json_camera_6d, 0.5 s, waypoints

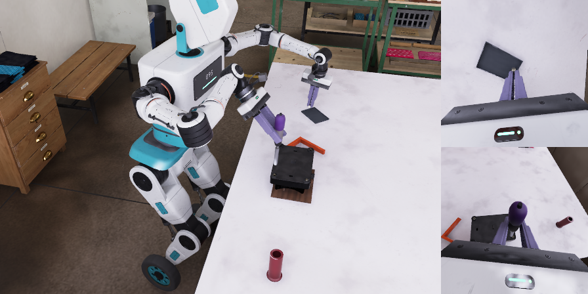R 198 -36 1454, 62 77 16, -48 53 -70, 29. L 425 -204 2046, -6 72 69, -89 -35 29, 4. Base. Camera 1883, 0 -79 -61
{"right": {"position": [0.198, -0.036, 1.454], "rotation": [0.619, -0.356, -0.699, -0.479, 0.535, -0.696], "gripper": 0.029}, "left": {"position": [0.425, -0.204, 2.046], "rotation": [-0.448, 0.602, -0.661, -0.892, -0.351, 0.285], "gripper": 0.004}, "base": [0.000, 0.000, 0.000]}

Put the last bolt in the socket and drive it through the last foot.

{"right": {"position": [0.222, -0.138, 1.495], "rotation": [0.592, -0.341, -0.730, -0.524, 0.525, -0.671], "gripper": 0.000}, "left": {"position": [0.378, -0.180, 1.933], "rotation": [-0.432, 0.284, -0.856, -0.875, -0.360, 0.322], "gripper": 0.000}, "base": [0.000, 0.000, 0.000]}
